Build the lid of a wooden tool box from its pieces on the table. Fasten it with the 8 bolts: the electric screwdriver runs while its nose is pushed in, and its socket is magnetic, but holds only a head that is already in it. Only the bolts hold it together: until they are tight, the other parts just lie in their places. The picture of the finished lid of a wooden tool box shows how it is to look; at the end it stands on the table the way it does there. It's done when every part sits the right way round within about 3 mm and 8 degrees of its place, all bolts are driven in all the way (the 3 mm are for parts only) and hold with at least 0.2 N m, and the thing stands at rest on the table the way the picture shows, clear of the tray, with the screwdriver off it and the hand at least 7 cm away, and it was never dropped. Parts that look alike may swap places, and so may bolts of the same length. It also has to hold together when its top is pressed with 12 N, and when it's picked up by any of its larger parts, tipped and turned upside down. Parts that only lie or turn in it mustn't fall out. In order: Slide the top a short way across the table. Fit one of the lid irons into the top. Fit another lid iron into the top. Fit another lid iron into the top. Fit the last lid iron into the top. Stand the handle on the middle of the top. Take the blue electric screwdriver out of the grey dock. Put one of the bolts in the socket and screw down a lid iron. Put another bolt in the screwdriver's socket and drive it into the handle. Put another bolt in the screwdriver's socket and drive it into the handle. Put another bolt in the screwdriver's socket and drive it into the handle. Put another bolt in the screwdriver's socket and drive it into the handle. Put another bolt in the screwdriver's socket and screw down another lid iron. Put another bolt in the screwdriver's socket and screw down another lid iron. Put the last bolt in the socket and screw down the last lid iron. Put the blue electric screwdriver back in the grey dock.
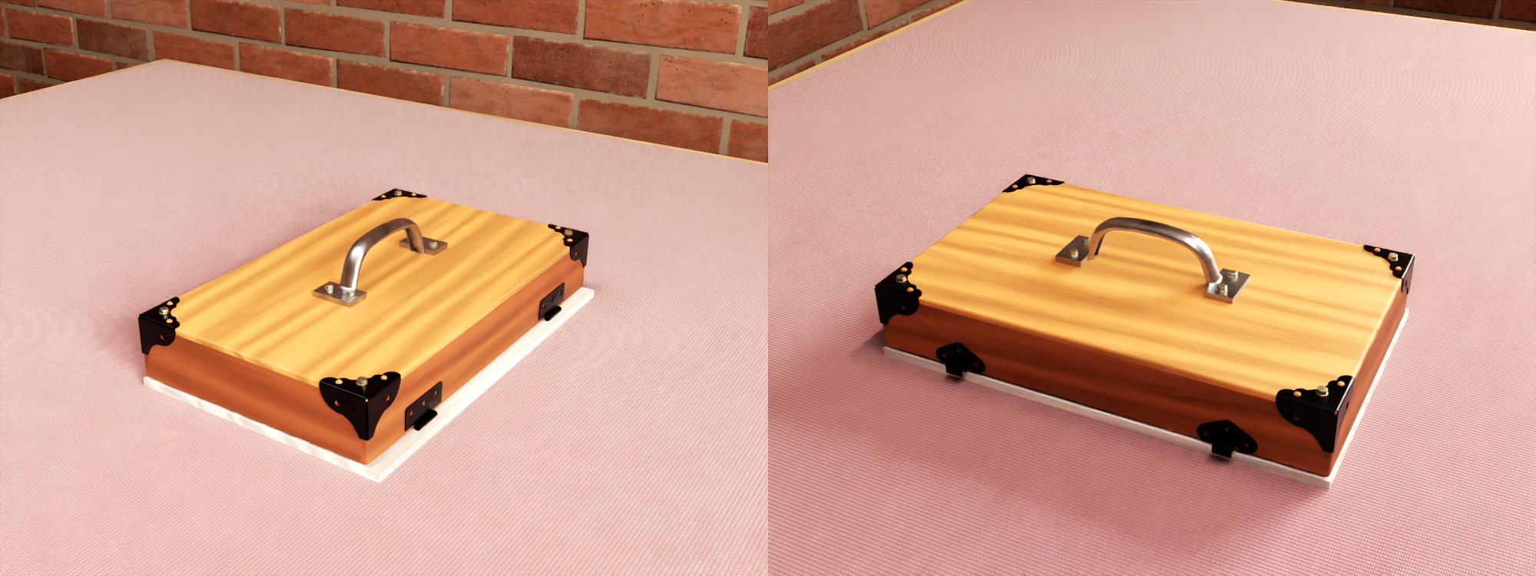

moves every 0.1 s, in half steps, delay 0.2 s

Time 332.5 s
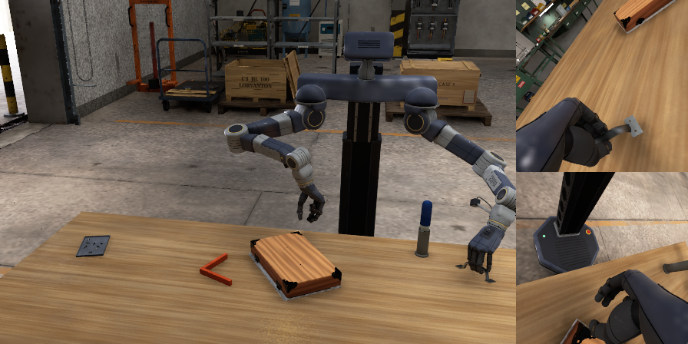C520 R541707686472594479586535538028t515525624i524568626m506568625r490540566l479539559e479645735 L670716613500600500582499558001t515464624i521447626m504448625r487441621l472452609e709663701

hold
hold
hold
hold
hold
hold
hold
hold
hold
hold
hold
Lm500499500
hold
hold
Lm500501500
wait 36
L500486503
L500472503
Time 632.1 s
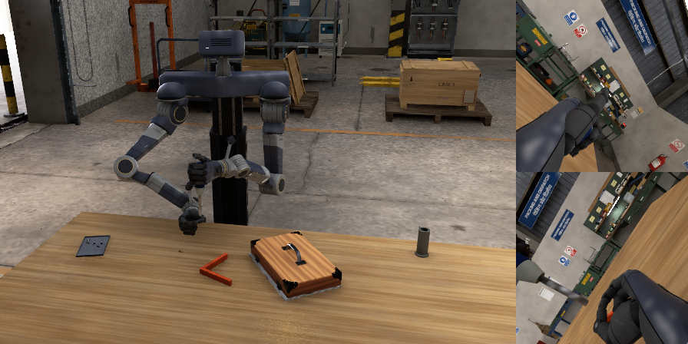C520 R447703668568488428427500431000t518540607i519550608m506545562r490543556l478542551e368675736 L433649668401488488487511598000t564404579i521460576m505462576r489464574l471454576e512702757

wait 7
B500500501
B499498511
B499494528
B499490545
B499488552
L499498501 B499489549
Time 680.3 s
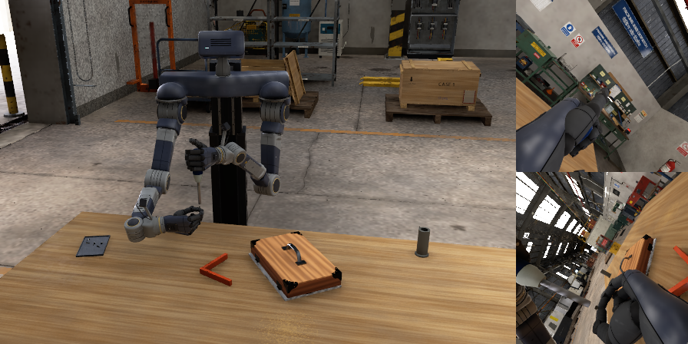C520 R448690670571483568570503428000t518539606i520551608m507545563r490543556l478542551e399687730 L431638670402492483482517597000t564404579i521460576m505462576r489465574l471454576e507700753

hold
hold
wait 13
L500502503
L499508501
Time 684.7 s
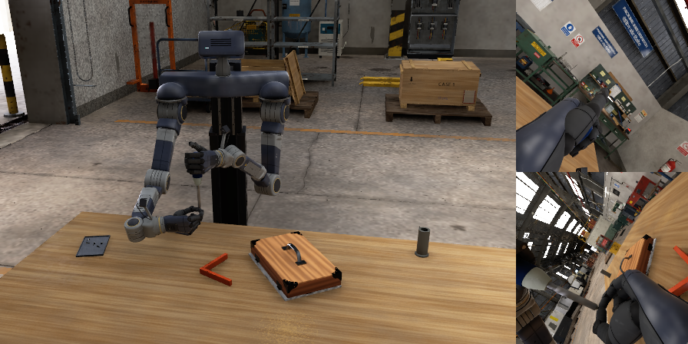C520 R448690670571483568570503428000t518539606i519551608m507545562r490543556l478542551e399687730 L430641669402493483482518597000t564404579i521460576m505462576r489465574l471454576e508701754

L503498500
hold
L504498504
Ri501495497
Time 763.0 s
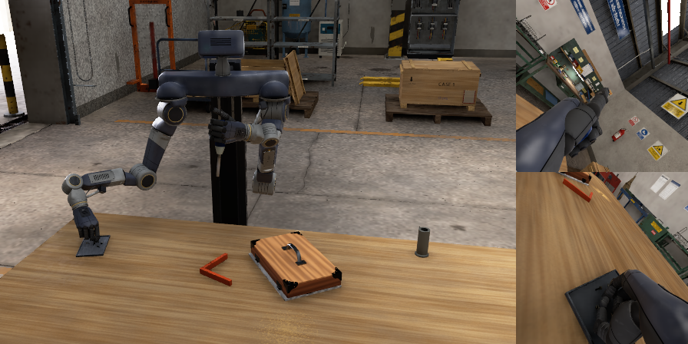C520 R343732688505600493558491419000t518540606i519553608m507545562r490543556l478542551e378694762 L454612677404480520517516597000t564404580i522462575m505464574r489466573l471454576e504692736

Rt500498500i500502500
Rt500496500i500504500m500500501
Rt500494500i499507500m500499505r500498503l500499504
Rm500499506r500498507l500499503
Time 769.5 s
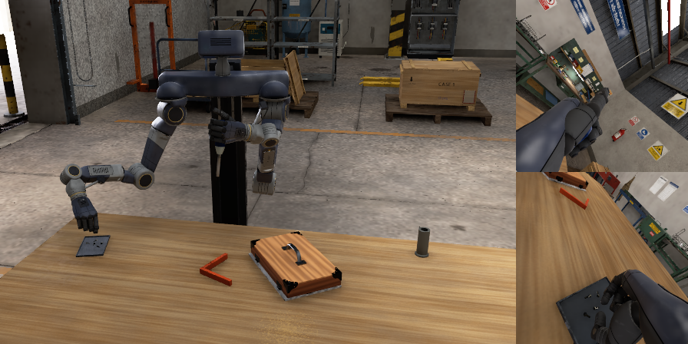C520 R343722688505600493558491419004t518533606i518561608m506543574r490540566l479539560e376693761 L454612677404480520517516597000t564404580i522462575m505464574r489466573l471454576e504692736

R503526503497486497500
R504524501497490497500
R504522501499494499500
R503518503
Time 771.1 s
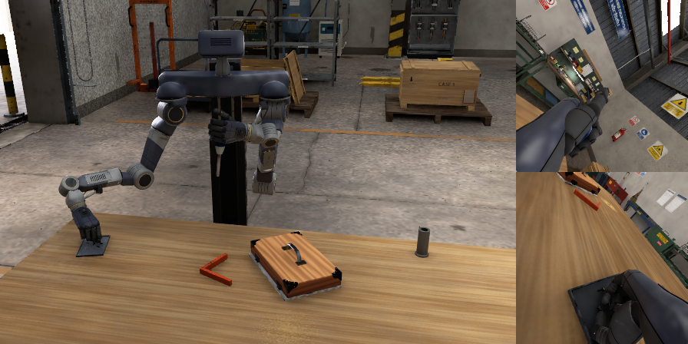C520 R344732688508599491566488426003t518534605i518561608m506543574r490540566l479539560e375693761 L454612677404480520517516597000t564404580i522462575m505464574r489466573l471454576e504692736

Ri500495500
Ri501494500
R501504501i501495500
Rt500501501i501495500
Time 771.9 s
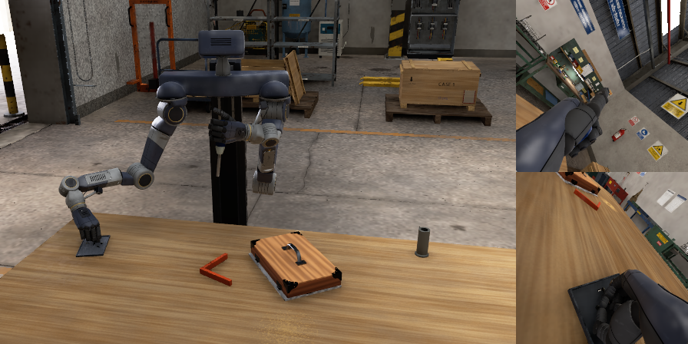C520 R344732688508599491566488426000t518539606i519552608m506543574r490540566l479539560e375693760 L454612677404480520517516597000t564404580i522462575m505464574r489466573l471454576e504692736

Rl501500497
Rt501503499m500500497r500500497e511502488
Ri501496499m500500497r500500497l501501498
R503498503m500500497l500500498
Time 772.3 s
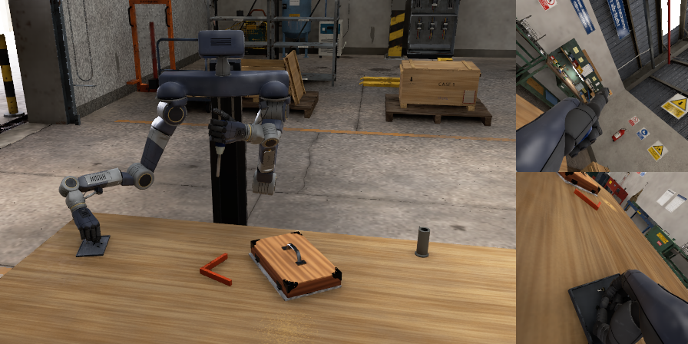C520 R344732688508599491566488426000t518538605i519552607m506543572r491540563l479539557e376693760 L454612677404480520517516597000t564404580i522462575m505464574r489466573l471454576e504692736

R503494503t500502500i500497499m500500497r500500497l500500498
R501486501m500500497l500500498
R501480501t500504499i500496498m500500497r499501498
R501474501i501496498m500500497r499501498l500501498
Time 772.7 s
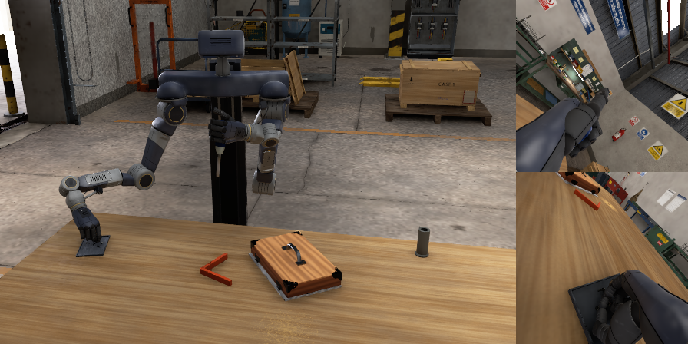C520 R344732688508599491566488426000t518538605i519551607m507544568r491540560l479540554e376693759 L454612677404480520517516597000t564404580i522462575m505464574r489466573l471454576e504692736

R501468501t501505498m500500497
R501472501m500501498r500501498l500501498
Rm500501498
Rm500501499r500501499l500501499
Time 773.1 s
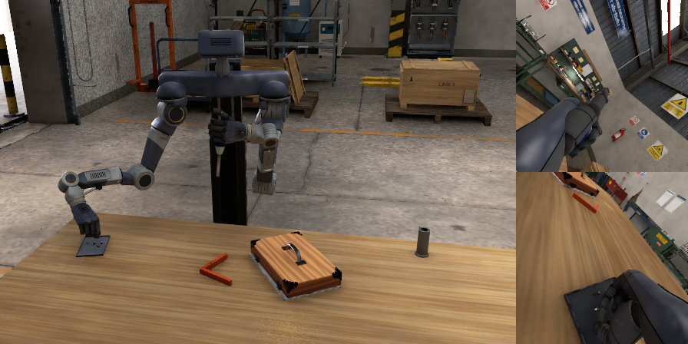C520 R344726688508599491566488426000t518538606i520551608m507544564r490540558l479541552e376693759 L454612677404480520517516597000t564404580i522462575m505464574r489466573l471454576e504692736

Rr500501499
hold
Rr500502499
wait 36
R504490501
R508474500499500499500
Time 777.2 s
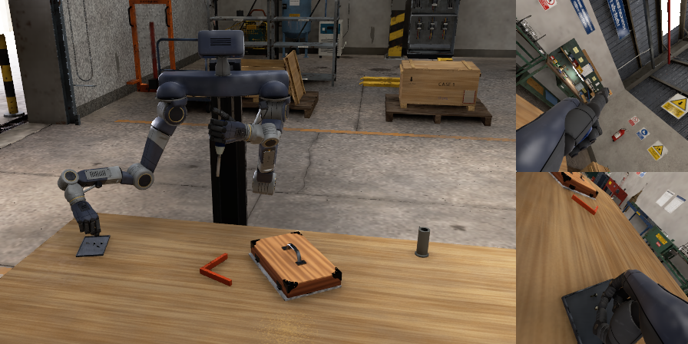C520 R344726688508599491566488426000t518538606i520551608m507545563r490543556l478542551e376692759 L454612677404480520517516597000t564404580i522462575m505464574r489466573l471454576e504692736

R525470496501500493500 L503496503
R549476490503500484500
R571484483504500477500
R587484481506500473500
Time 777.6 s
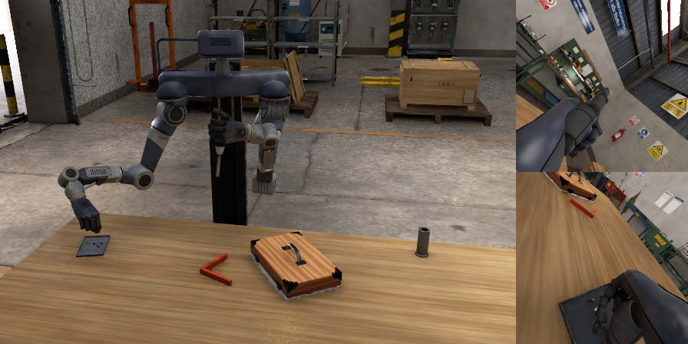C520 R348721687512599492565486425000t518538606i520551608m507545563r490543556l478542551e377693758 L454611677404480520517516597000t564404580i522462575m505464574r489466573l471454576e504692736

R592484481508500470500 L504498501
R593482483508498470500
R596482486510498468500
R597480487512498468500
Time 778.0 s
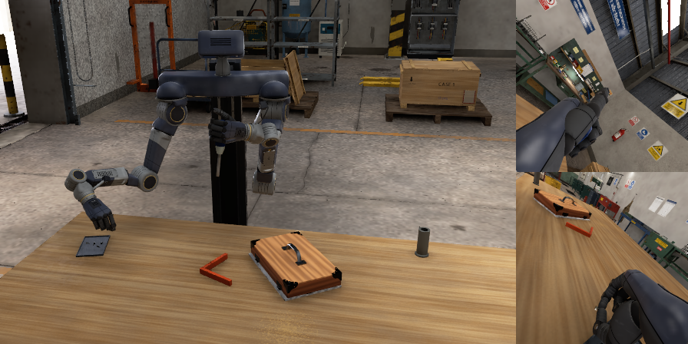C520 R367718683532595497561477424000t518538606i520551608m507545563r490543556l478542551e382695756 L454612677404480520517516597000t564404580i522462575m505464574r489466573l471454576e504692736

R596480489514498469500
R594480490515496468500 L501496501
R595480493517496469500
R592478496518496471500
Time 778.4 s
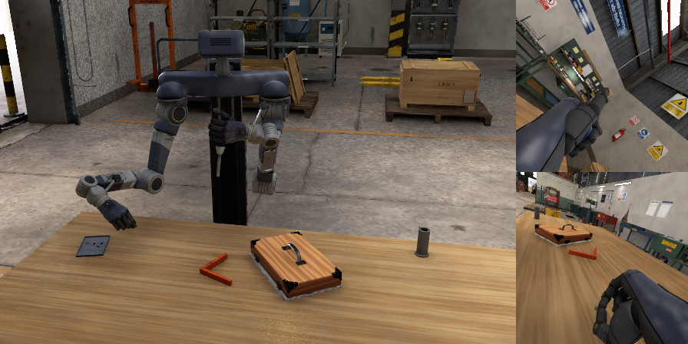C520 R389713680553585507557471423000t518538606i520551608m507545563r490543556l478542551e388697755 L454612677404480520517516597000t564404580i522462575m505464574r489466573l471454576e504692736

R589478499521494470500 L503498503
R588478501522494472500 L503498503499498499500
R587478502524494473500e514504499
R585478504524492473500 L501498501500500497500
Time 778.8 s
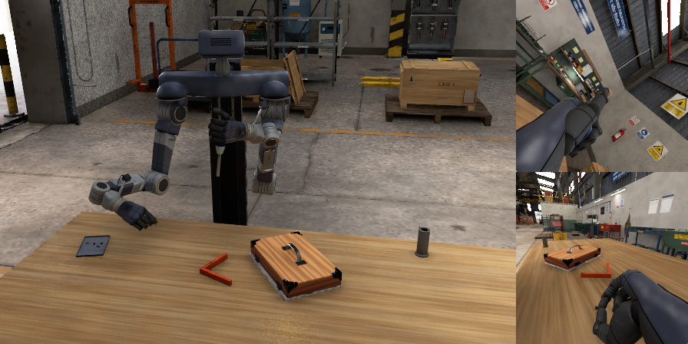C520 R409708680569569521553471421000t518538606i520551608m507545563r490543556l478542551e394698754 L454611676404480520517516597000t564404580i522462575m505464574r489466573l471454576e504692736

R584480505525492474500 L501496501
R585480506526492477500
R583478509526490477500 L503498503
R577476510526490477500
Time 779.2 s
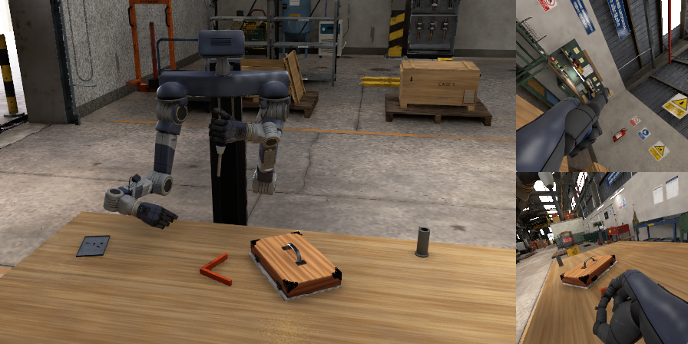C520 R428703681579549537553476419000t518538606i520551608m507545563r490543556l478542551e397699754 L454611676404481519517516597000t564404580i522462575m505464574r489466573l471454576e504692735

R573478511527490479500
R573480511529490480500
R571482510529490483500
R570482512529488483500 L501496501
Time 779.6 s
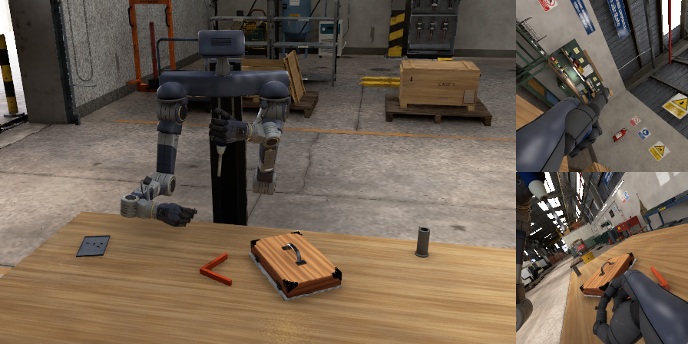C520 R445698684582527551556484419000t518538606i520551608m507545563r490543556l478542551e401699753 L455611676404481519517516597000t564404580i522462575m505464574r489466573l471454576e504692735

R566484510527488484500
R560486508528488487500
R554488505526490489500
R548490506522490490500 L501498501
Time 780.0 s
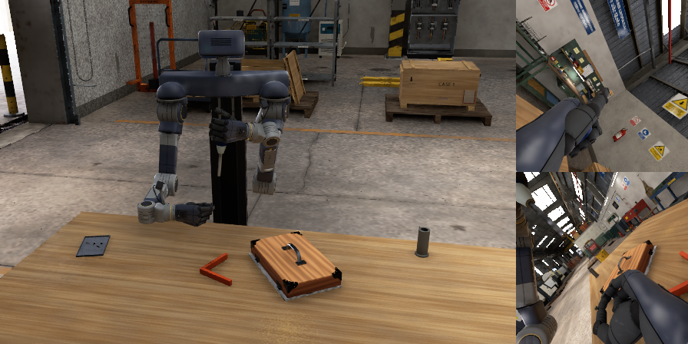C520 R460693686578504562562494422000t518538606i520551608m507545563r490543556l478542551e404699751 L455611676404481519517516597000t564404580i522462575m505464574r489466573l471454576e504691735

R541492505519492490500 L501498501499498499500
R534492504517494493500
R527494506512494495500
R522496506510496495500 L500496503
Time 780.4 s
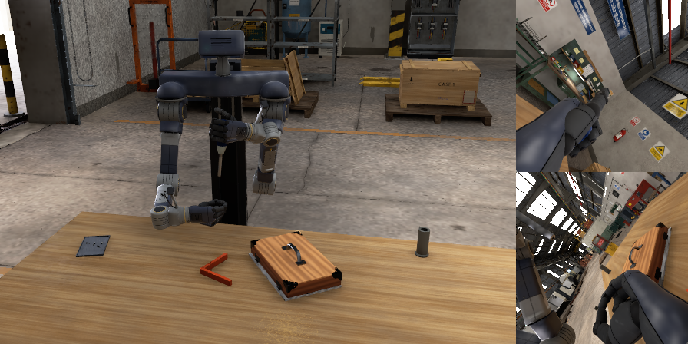C520 R470691687573488567568503426000t518538606i520551608m507545563r490543556l478542551e406698748 L455611675404481519516516597000t564404580i522462575m505464574r489466573l471454576e504691735

R513496504505498497500
R506498503
R501498501500500500500
hold
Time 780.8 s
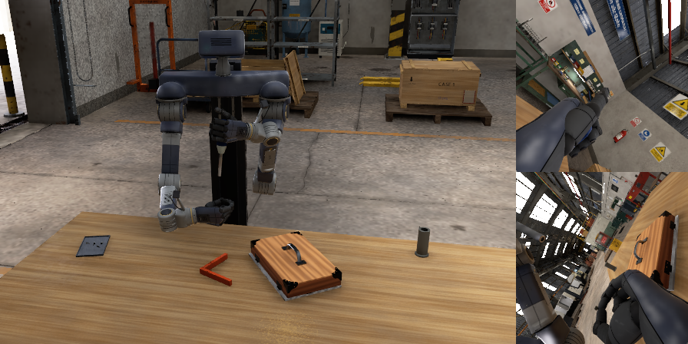C520 R473690687571482568570505429000t518538606i520551608m507545563r490543556l478542551e407698748 L455611675404481519516516597000t564404580i522462575m505464574r489466573l471454576e504691735

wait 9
Rt501505497
hold
Ri500497498
hold
hold
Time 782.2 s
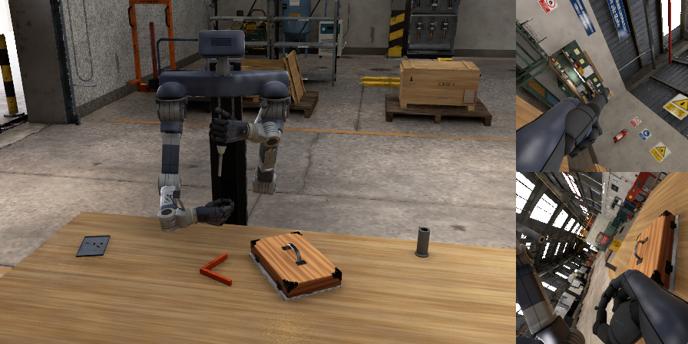C520 R474690687571482568570505429000t518538606i520551608m507545563r490543556l478542551e407698748 L455611675404481519516516597000t564404580i522462575m505464574r489466573l471454576e504691735

hold
hold
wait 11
L502504510500500497500
L504518520500500494500
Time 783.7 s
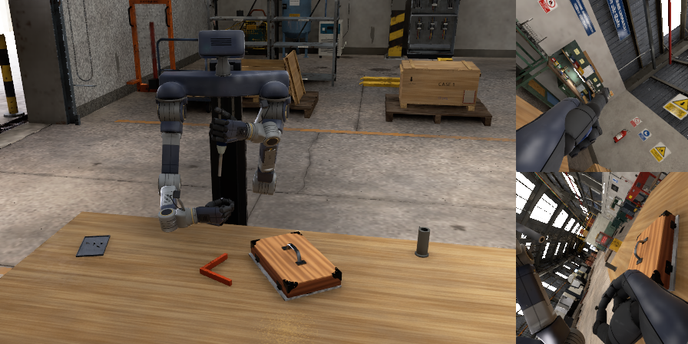C520 R474690687571482568570505429000t518539606i519551608m507545563r490543556l478542551e407698748 L455611675404481519516516597000t564404580i522462575m505464574r489466573l471454576e504691735

L506532529500500492500
L506540538500500492500
L507546541501498490500
L507550544502498489500
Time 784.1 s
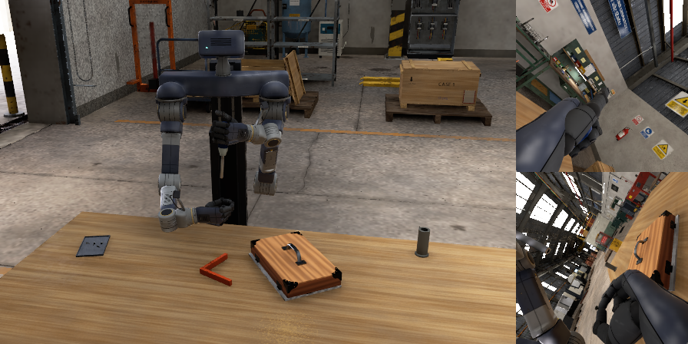C520 R474690687571482568570505429000t518539606i519551608m507545563r490543556l478542551e407698748 L456616680403485518516515598000t564404580i522462575m505464574r489466573l471454576e506695741

L505550539501500490500
L505548531500500492500
L502544518
L502538507
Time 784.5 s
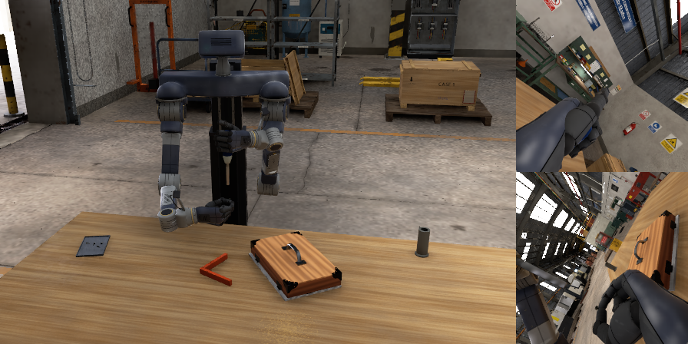C520 R474690687571482568570505429000t518539606i519551608m507545563r490543556l478542551e407698748 L457628688402491517516513598000t564404580i522462575m505464574r489466573l471454576e509700754

L500530503
L500522503
L500516503
hold
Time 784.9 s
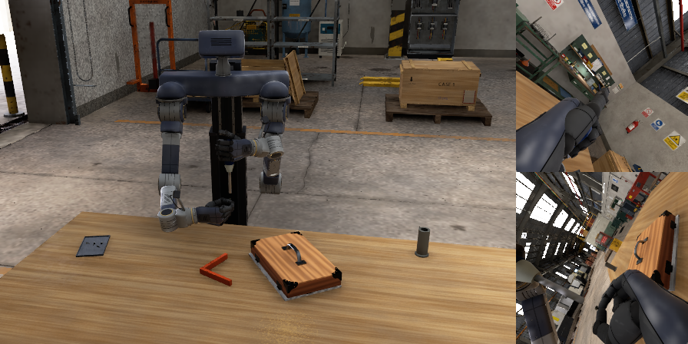C520 R474690687571482568570505429000t518539606i519551608m507545563r490543556l478542551e407698748 L458636689402492517516513598000t564404580i522462574m505464574r489466573l471454576e511702760

L499498501500500497500
hold
L500498503
hold
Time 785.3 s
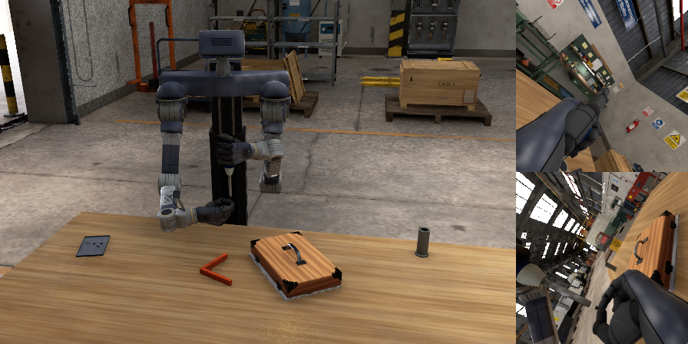C520 R474690687571482568570505429000t518539606i519551608m507545563r490543556l478542551e407698748 L458637689402493517516513598000t564404580i522462574m505464574r489466573l471454576e511702761

hold
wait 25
Rt500505497
hold
hold
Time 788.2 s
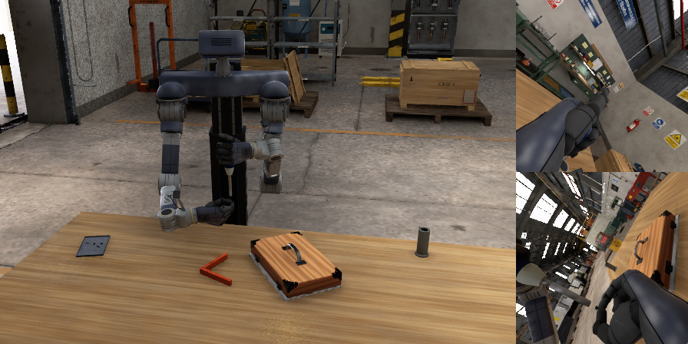C520 R474690687571482568570505429000t518539606i519551608m507545563r490543556l478542551e407698748 L458637689402493517516512598000t564404580i522462574m505464574r489466573l471454576e511702761

hold
hold
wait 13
L503500505499502501500
L509502508497506506500
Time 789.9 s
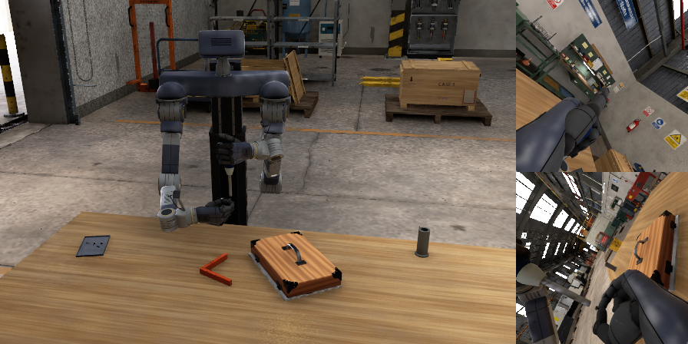C520 R474690687571482568570505429000t518539606i519551608m507545563r490543556l478542551e407698748 L458637689402493517516512598000t564404580i522462574m505464574r489466573l471454576e511702761

R500498503 L512504508496508507500
L513504506497506506500
L509502505497504503500
hold
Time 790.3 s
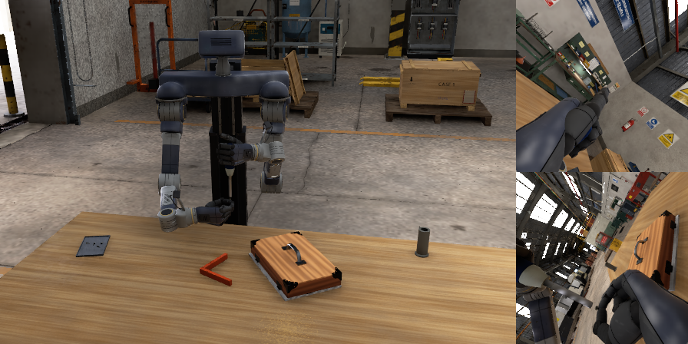C520 R474690687571482568570505429000t518539606i519551608m507545563r490543556l478542551e407698748 L460638690403488521519515597000t564404580i522462574m505464574r489466573l471454576e512703763

hold
hold
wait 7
L499500504
Ri501497499 L497502506
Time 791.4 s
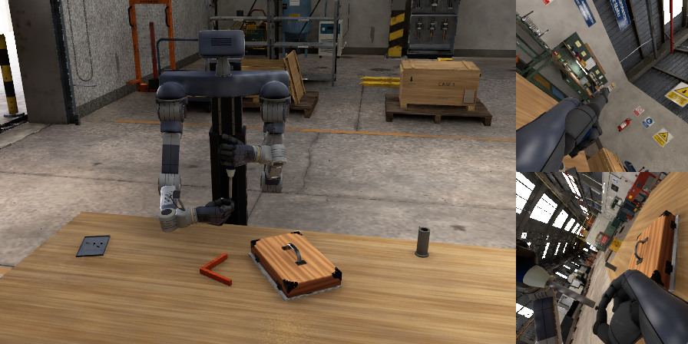C520 R474690687571482568570505429000t518539606i519551608m507545563r490543556l478542551e407698748 L460638690403487522520516597000t564404580i522462574m505464574r489466573l471454576e512703763

L496504504
hold
hold
Rt501505497
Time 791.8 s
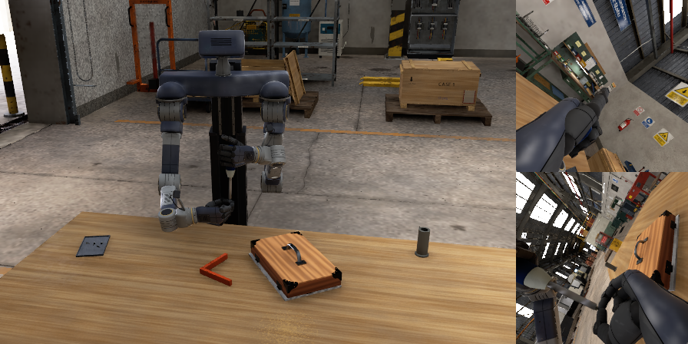C520 R474690687571482568570505429000t517539606i520551608m507545563r490543556l478542551e407698748 L460639691403487522520516597000t564404580i522462574m505464574r489466573l471454576e512703764

hold
L500500503
Ri500496498
L502498504
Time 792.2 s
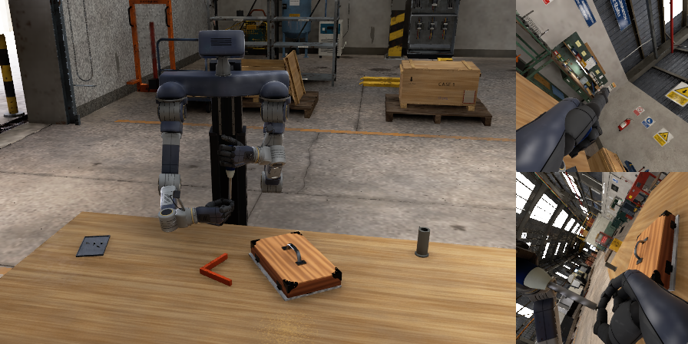C520 R474690687571482568570505429000t517539605i520551608m507545563r490543556l478542551e407698748 L460639691403487522520516597000t564404580i522462574m505464574r489466573l471454576e512703764

hold
L499498504500500500500
hold
L497498503
